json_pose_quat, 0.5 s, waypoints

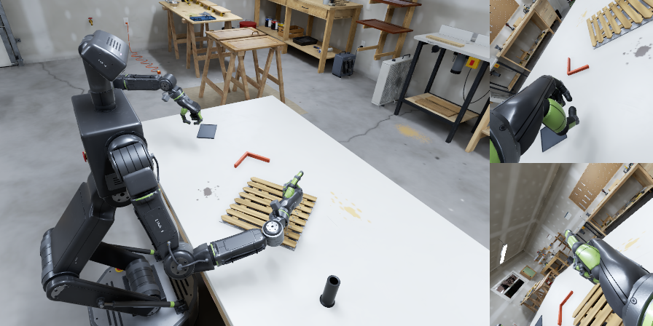R 523 -297 225, 24 97 9, 95 -26 16, 0, tips 65 95 79, 22 35 63, 6 32 58, -11 29 52, -27 35 68. L 401 290 172, 0 0 -100, -82 57 0, 4, tips 17 -33 107, 18 -61 108, 6 -43 74, -10 -41 66, -22 -39 60. Base. Camera -52 -1002 942, 41 70 -59, 88 -48 4
{"right": {"position": [0.523, -0.297, 0.225], "rotation": [0.406, -0.496, -0.455, -0.618], "gripper": 0.000, "thumb": [0.065, 0.095, 0.079], "index": [0.022, 0.035, 0.063], "middle": [0.006, 0.032, 0.058], "ring": [-0.011, 0.029, 0.052], "little": [-0.027, 0.035, 0.068]}, "left": {"position": [0.401, 0.290, 0.172], "rotation": [0.001, 0.462, -0.887, 0.000], "gripper": 0.004, "thumb": [0.017, -0.033, 0.107], "index": [0.018, -0.061, 0.108], "middle": [0.006, -0.043, 0.074], "ring": [-0.010, -0.041, 0.066], "little": [-0.022, -0.039, 0.060]}, "base": [0.000, 0.000, 0.000]}

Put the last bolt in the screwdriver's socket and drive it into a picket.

{"right": {"position": [0.524, -0.296, 0.220], "rotation": [0.410, -0.496, -0.450, -0.619], "index": [0.022, 0.037, 0.061], "middle": [0.005, 0.036, 0.056], "ring": [-0.012, 0.031, 0.049], "little": [-0.027, 0.036, 0.065]}, "left": {"gripper": 0.003}}
